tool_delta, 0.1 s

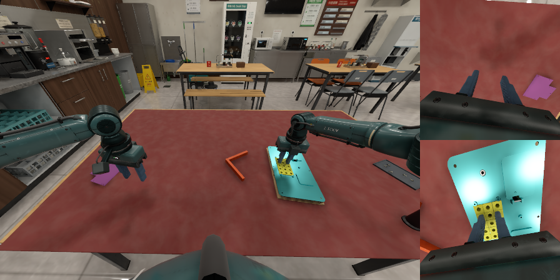R 340 470 450, 0 100 1, 99 0 -16, 23. L -249 378 294, 1 100 0, -98 1 19, 49. Base. Camera 510, 0 61 79, 100 0 0

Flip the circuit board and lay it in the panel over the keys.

R500500492 L494521504499499486537 B500500500
